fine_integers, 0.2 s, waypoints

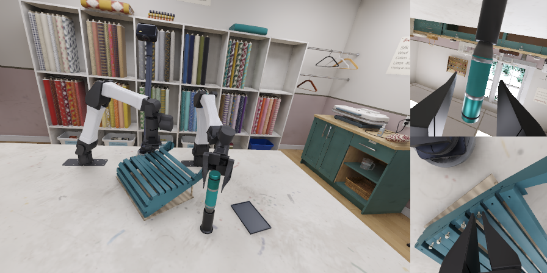R 116 43 108, -3 0 -100, -9 100 0, 12. L 464 290 145, 89 -35 -28, 36 93 -1, 62. Camera 990 135 556, -91 18 -37, 15 98 11
11566,4289,10837,1426,-31080,49,1158,46437,28986,14483,3327,18381,-2678,6200

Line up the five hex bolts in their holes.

11565,4288,10851,1426,-31081,43,1158,46442,28997,14504,3316,18373,-2668,6200
